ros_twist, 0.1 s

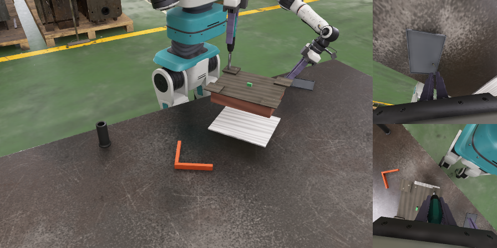R 340 -142 325, -2 -1 -100, -36 93 0, 27. L 434 242 44, -40 -31 -86, 60 -80 1, 8. Base. Camera 1045 -1125 802, -56 58 -59, 72 69 0

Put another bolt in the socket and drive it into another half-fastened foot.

right_twist: {linear: {x: 0.003, y: -0.003, z: 0.000}, angular: {x: 0.00, y: 0.01, z: 0.96}}
right_gripper: {position: 0.000}
left_twist: {linear: {x: 0.000, y: 0.000, z: 0.000}, angular: {x: 0.00, y: 0.00, z: 0.00}}
left_gripper: {position: 0.009}
cmd_vel: {linear: {x: 0.000, y: 0.000}, angular: {z: 0.00}}
